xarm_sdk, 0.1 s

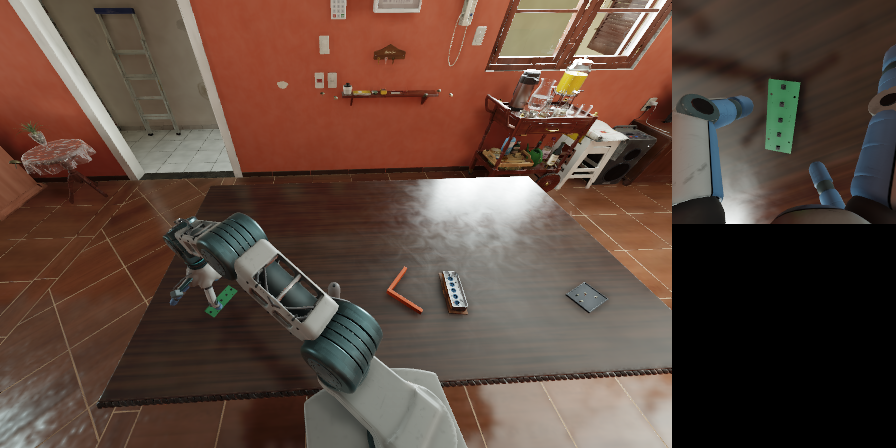R 535 459 59, 1 0 -100, 97 22 1, 98, tips 0 -58 158, 124 0 138, 0 58 158, -124 0 138. Base. Head -11 44. Camera 21 148 807, 70 -13 -70, -19 -98 0
arm.set_servo_cartesian([535.2, 459.4, 59.0, 179.5, -0.2, 102.9])
arm.set_gripper_position(517)
arm.move_thumb(0.0, -58.4, 157.7)
arm.move_index(124.2, 0.0, 137.8)
arm.move_middle(0.0, 58.2, 157.8)
arm.move_ring(-124.3, 0.0, 137.6)
base.move(0.0, 0.0, 0.0)
head.move(-10.7, 44.2)

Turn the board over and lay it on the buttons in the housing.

arm.set_servo_cartesian([534.7, 462.5, 52.8, 179.5, -0.1, 83.4])
arm.set_gripper_position(518)
arm.move_thumb(0.0, -57.9, 157.6)
arm.move_index(124.2, 0.0, 137.7)
arm.move_middle(0.0, 57.8, 157.8)
arm.move_ring(-124.4, 0.0, 137.6)
